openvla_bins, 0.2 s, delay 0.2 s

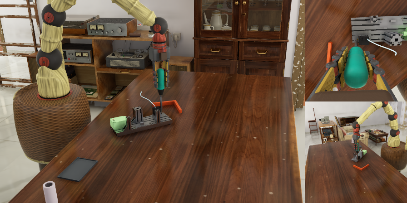R 39 -91 1791, 4 92 40, -91 20 -37, 36. Base. Camera 809, -4 -92 -39

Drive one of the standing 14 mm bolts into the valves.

131 128 129 128 128 128 50 128 128 128
